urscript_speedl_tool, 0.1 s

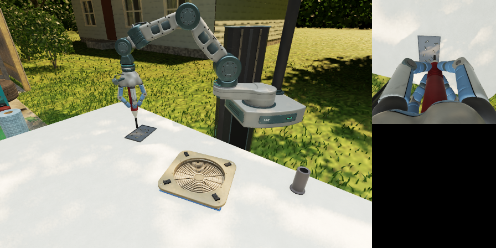R -256 362 902, 2 100 0, -37 1 93, 27, tips 0 -21 157, 24 0 157, 0 26 156, -23 0 157. Base. Camera 523, 0 47 88, 100 0 0

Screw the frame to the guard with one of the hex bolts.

speedl(in_tool([0.030, -0.059, 0.011, 0.03, -0.03, 1.70]), a=5)
rq_move(235)
set_thumb([0.000, 0.000, 0.000])
set_index([0.000, 0.000, 0.000])
set_middle([0.000, 0.000, 0.000])
set_ring([0.000, 0.000, 0.000])
set_base([0.000, 0.000, 0.00])
